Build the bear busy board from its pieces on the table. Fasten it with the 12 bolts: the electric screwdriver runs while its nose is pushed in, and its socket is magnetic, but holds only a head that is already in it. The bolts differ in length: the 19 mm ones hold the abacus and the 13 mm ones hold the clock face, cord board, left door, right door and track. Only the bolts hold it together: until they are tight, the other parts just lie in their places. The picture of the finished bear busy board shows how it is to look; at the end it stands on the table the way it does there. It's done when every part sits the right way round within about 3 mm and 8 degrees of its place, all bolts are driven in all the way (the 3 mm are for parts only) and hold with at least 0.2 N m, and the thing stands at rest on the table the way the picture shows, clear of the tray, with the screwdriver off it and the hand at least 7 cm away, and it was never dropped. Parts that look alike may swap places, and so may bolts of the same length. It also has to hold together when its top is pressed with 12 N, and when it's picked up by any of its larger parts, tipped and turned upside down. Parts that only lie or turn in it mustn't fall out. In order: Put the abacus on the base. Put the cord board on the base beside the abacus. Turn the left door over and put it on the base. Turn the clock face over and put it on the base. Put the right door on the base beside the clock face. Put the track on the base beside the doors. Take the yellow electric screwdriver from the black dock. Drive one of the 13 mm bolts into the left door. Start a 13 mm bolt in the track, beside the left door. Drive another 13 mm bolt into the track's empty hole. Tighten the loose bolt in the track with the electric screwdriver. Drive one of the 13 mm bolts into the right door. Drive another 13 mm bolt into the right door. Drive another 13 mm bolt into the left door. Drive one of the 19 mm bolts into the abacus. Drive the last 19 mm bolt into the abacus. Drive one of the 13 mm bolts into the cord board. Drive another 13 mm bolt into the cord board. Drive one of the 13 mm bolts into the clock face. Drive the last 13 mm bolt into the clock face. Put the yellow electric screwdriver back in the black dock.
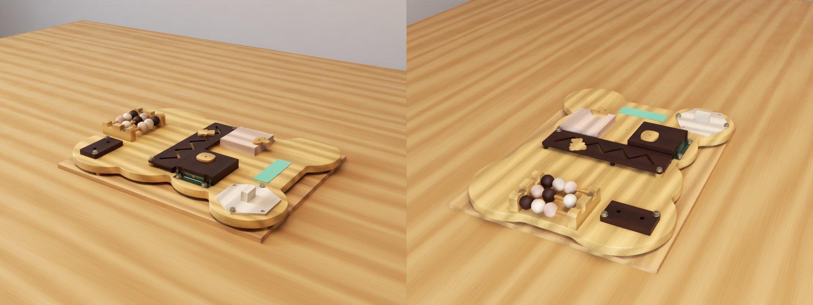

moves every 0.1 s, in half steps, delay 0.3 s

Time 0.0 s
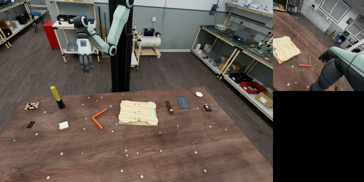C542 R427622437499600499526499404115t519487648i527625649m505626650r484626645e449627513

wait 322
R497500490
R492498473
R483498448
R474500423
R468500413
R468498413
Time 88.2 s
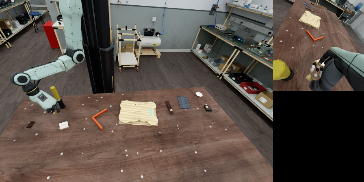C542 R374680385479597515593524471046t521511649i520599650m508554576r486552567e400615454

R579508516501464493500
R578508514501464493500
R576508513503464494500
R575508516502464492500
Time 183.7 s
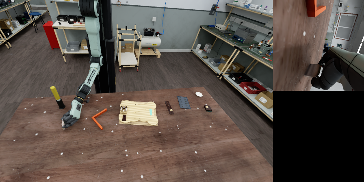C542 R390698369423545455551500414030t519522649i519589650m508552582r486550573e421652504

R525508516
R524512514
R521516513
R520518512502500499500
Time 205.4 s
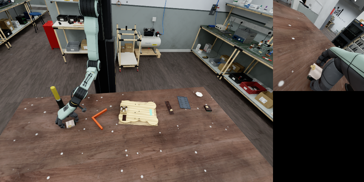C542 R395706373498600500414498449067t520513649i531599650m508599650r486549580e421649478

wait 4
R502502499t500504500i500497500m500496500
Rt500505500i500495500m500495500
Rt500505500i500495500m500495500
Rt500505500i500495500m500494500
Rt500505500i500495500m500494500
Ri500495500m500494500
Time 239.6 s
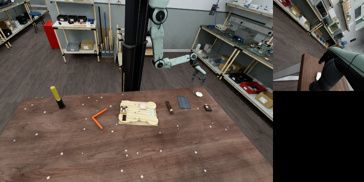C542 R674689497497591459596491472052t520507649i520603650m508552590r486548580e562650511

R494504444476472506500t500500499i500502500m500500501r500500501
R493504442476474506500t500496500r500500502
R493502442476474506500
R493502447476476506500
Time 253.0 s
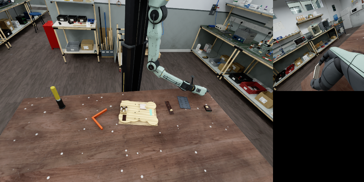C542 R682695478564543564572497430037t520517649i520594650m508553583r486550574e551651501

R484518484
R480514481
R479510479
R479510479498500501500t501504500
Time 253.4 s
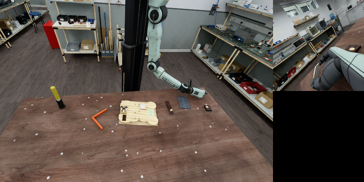C542 R680700476566539565570499429037t519517649i520594650m508553583r486550574e551651500

R480512481496500505500
R485512485493500508500
R492508490488500511500
R494506494486500512500
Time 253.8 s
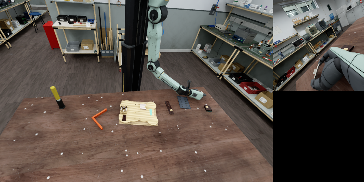C542 R675702471565541564570499429037t519517649i520594650m508553583r486550574e550651500

R495504496487500514500t500504499i500497500r500500499
R498504496487500514500i500497500
R501500502504500495500t500503500i500497500
Rt500502500i500497500
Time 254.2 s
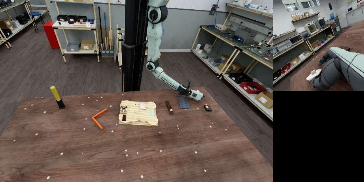C542 R673704470561552560571499429031t520521649i520590650m508553583r486550573e549652501

Rt500502500
Rt500503500i500498500
Ri500498500
Rt500503500i500498500
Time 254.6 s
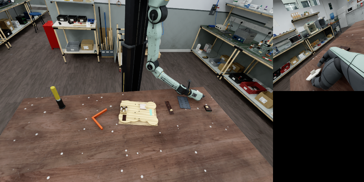C542 R673704470562550561571499429026t520525648i520587650m508553583r486550573e549651501

Ri500497500
Rt500502500
Rt500502500i500497500
Rt500503500
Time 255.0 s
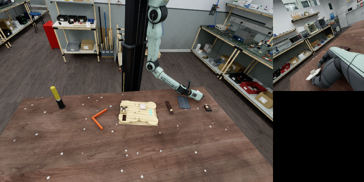C542 R673704470562550561571499429022t520528648i520584650m508552583r486550573e549651501

Ri500498500
Rt500503500i500497500
hold
Rt500502500i500497500
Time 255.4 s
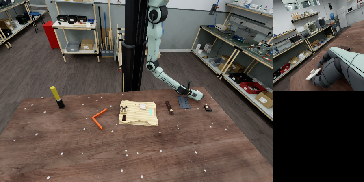C542 R673704470562550561571499429018t520530648i520582650m508552582r486550573e549651501

Rt500502500i500497500
Rt499503500
Ri500497499
Rt500503499i500497499
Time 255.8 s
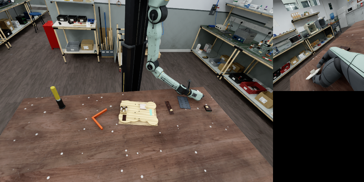C542 R673704470562550561571499429014t520532648i521579650m508552582r486550573e549651501

hold
hold
hold
hold
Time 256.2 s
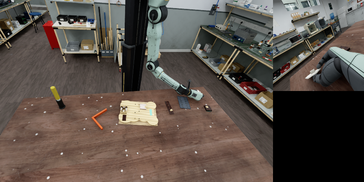C542 R673704470562550561571499429009t520536648i521576649m508552582r486550573e549651501

hold
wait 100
R500498500i500499500
R502498499496500502500t500496501i500503501m500500502r500500502
R504498498494500506500m500499504r500499505
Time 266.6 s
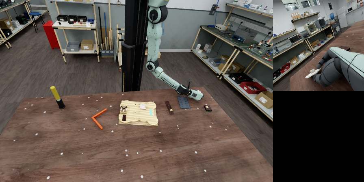C542 R673704470562550561571499429009t520536647i521576649m508552582r486550573e549651501

R505496497493500508500t500492501i499508501m500498505r500499506
R505498497491500509500t500497500i499503500m500499504r500499505
R506502499490500510500t500496500i499504500m500501503
R508502498488500511500t500499500i499500500
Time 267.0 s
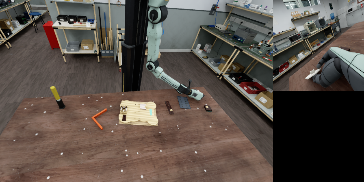C542 R674704469560554559571499429015t520532648i521580650m508551586r486549577e549651501

R505502497488500511500t500496501i499504500
R504504498490500510500t500498501i500501500m500501501
R504504498490500508500t500496500i500504500
R502504499492500507500t500500499i500500499
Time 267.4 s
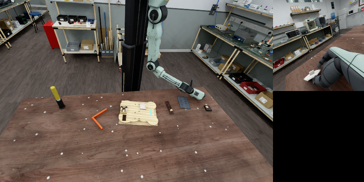C542 R675705469555564554571499429021t519528649i520584650m508552589r486548580e550651501

R498502501496500505500t500497500i499503500
R496502505497500504500t500499500i499501500
R494502506t500496500i500504500
R491500505t500498500i500501500
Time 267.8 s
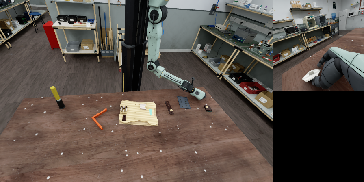C542 R675706468552569550571498429025t519526648i520586650m508552590r486548580e550651501

R491500505t500495500i500504500
R492500507t500498500i500501500
R492500507t500496500i500504500
R489500506t500499500i500501500
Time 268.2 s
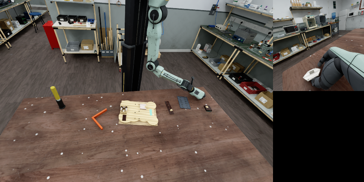C542 R674706469551570550571499429029t519522649i520590650m508552590r486548580e548652502

R489498506t500496500i500504500
R491498505t500493500i500507500
R493500504t500490500i500510500
R495502503t500489500i500511500
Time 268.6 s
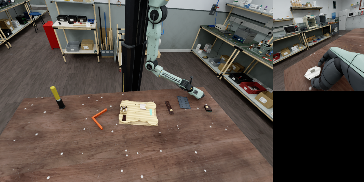C542 R671706471551570550571499429034t519519649i520593650m508552590r486548580e546652504

R496500502t500489500i500510500
Rt500490500i500509500
hold
Rt500497500
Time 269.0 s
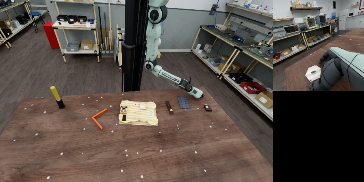C542 R670706471551570550571499429053t519507649i520606650m508552590r486548580e545652504

hold
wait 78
R501496502496500502500
R502488504492500507500
R503482501490500510500
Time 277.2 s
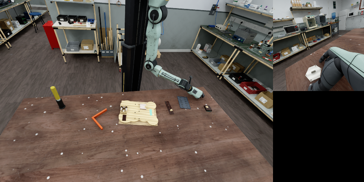C542 R670706471551570550571499429062t519500649i519611650m508552590r486548580e545652504

R503476501488500511500
R504476503487500514500
R502476504487498514500
R504476503488498511500
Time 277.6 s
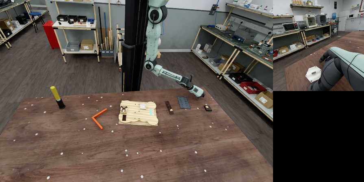C542 R670702471546577544571498429062t519500649i520611650m508552590r486548580e545652505

R503480501488500511500
R502484499491500509500
hold
R500498500
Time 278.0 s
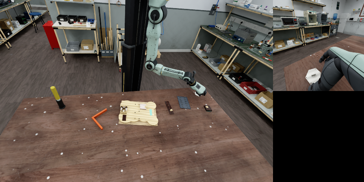C542 R671698472538585537571498430062t519500649i520611650m508552590r486548580e546652504

R500500500500500500500
hold
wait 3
Rt500499500i500502500
Rt500495500i500507500
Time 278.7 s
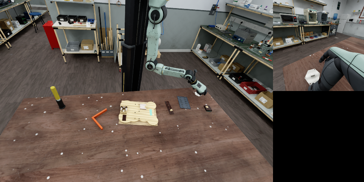C542 R671697471537586535571498430063t519500649i519612650m508552590r486548580e547652504

Rt500490500i500510499
Rt500489499i500510498
Rt500492499
hold
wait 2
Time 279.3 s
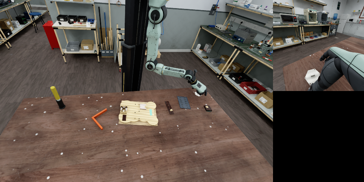C542 R671697471537586535571498430081t519488648i519624649m508552590r486548580e547652504

hold
Rt500504501i500498501
R499500503499504503500t500508502i500490502
R498498505498510505500t500511501i500487502
R500498509497516511500t500511500i500487500
R500500512496522514500t500510500i500490500
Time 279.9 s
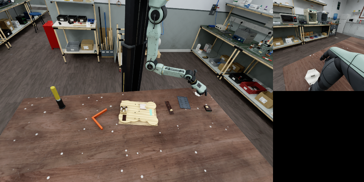C542 R671697471536587535570499429077t519491648i519621649m508552590r486548580e547652504

R500500512495528516500t500509500i500490499
R500498512494532517500t500509500i500490494
R501498511492532518500t500509495i501490488
R501500513493530520500t501510489i502491484
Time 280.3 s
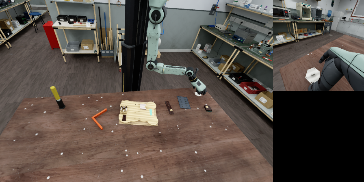C542 R670697473533591527557503418055t519504649i519605650m508552590r486548580e548652505

R501500513494532519500t501510485i502491487
R500500512494532519500t501506487i502491492
R501500511495532521500t501506490i501491497
R502500512495532521500t502508495
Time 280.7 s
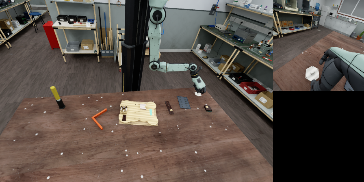C542 R670697475526596514534505406034t521518639i521590633m508552590r486548580e556651505

R502502512495530521500t501510497i500495500
R500502512495530521500t500509499
R500502512494530519500t500499500i501497499m500500499r500500499
R500502509494528519500t501504498i502490497m500500496r500500496
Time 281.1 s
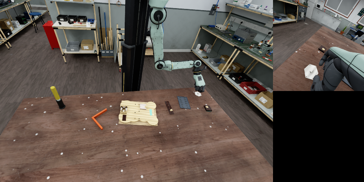C542 R670697477514599506510504401020t522527629i523581630m508552590r486548580e569648506

R501500506497522515500t501509496i502487495
R503500505499516510500i501491496m500500496r500500496
R500500504499508507500t499499502i498508503m500500503r500500503
Rt499495503m500500503
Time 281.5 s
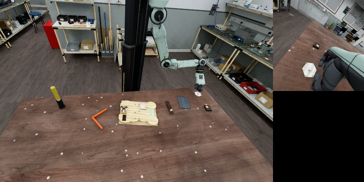C542 R669697479503600500488500401009t523534627i525571627m508553586r486548577e581643508

hold
R500500500500500500500m500500502
hold
Rm500500501
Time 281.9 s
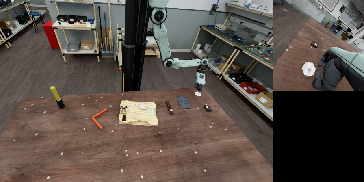C542 R669697480499600500484500401013t522534628i523579630m508552588r486548579e584642508

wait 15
R503504496
R509514491
R516524487500502500500
R519534485
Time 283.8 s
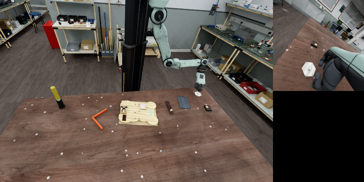C542 R669698479499600500484499401013t522533629i523579630m508552590r486548579e584642508

R519536485
R512534489
R503528494
R499522498
